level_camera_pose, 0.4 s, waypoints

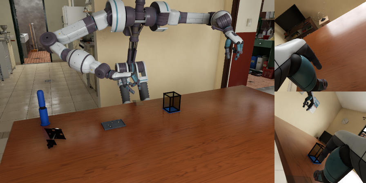R -10 427 1266, 55 81 -21, 78 -59 -23, 16, tips 21 33 153, 23 83 155, 9 54 93. L 628 228 1351, 0 100 0, -55 0 84, 19, tips 21 -31 153, 23 -85 155, 8 -54 93. Base. Camera 522, 0 33 94, 100 0 0
R497607567555581479578441477016t500500500i500500500m500500500 L657557588500600500445500584019t500500500i500500500m500500500 B500500500

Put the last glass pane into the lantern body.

R495609576565560453550420468016m500500499 L657557588500600500445500584018m500500499
